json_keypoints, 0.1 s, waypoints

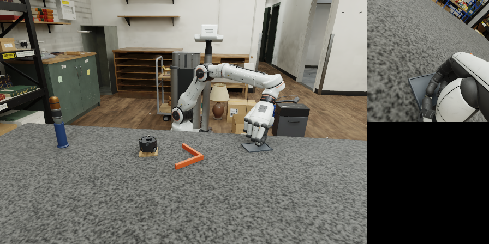R 569 416 2, 3 -2 -100, 86 -51 4, 0, tips 24 52 155, 26 82 157, 9 61 105, -14 58 93, -30 56 84. Base. Camera 1559 175 487, -93 -10 -36, -11 99 1
{"arm": {"points": [565.2, 418.4, 121.5, 560.1, 420.9, 1.2, 577.4, 410.7, 1.9], "thumb": [24.4, 52.3, 154.5], "index": [26.0, 81.5, 156.5], "middle": [9.2, 61.3, 105.0], "ring": [-13.9, 57.5, 93.4], "little": [-30.1, 55.7, 84.4]}, "base": [0.0, 0.0, 0.000]}

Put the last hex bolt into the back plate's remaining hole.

{"arm": {"points": [564.6, 416.8, 121.4, 559.9, 420.1, 1.1, 577.4, 409.4, 1.9], "thumb": [24.4, 58.5, 154.6], "index": [26.5, 74.5, 156.7], "middle": [9.2, 61.5, 104.7], "ring": [-13.9, 57.4, 92.7], "little": [-30.0, 55.4, 83.6]}, "base": [-0.2, 0.9, 0.000]}
